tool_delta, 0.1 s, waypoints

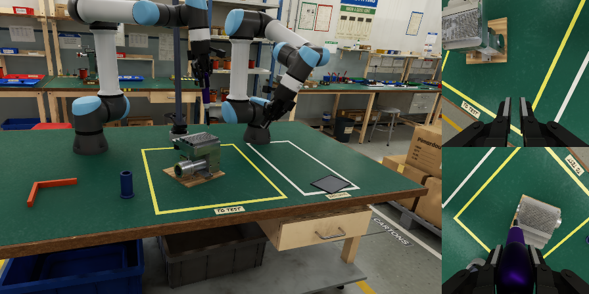R -50 184 1159, 16 99 -2, -44 5 -90, 34. L 197 309 1088, -41 91 4, 70 29 65, 11. Camera 544, 2 36 93, 100 -7 0

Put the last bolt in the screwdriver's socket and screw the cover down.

R491487503495487500467 L499518483491492532500
